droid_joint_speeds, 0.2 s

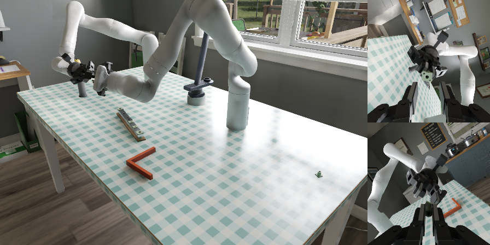R joints -33 68 -41 97 -62 67 114, 541 -91 1007, 0 100 8, 84 4 -53, 9. L joints -18 57 -35 99 -75 60 81, 538 -8 1015, 0 -100 -9, -41 -8 91, 33. Camera 980 1032 1339, -59 -68 -44, -76 65 -1

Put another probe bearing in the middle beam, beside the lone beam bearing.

[0.00, 0.00, 0.00, 0.00, 0.00, 0.00, 0.00, 1.00, 0.03, 0.09, -0.06, 0.02, -0.13, -0.06, 0.17, 0.62]
